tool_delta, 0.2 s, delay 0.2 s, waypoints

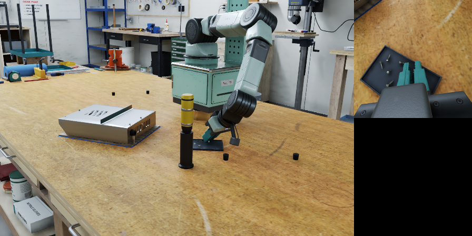R 119 435 1202, -40 72 57, 82 0 57, 10. Camera 1217, 0 29 96, 100 -1 0

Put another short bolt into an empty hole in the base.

R500500500501501499490
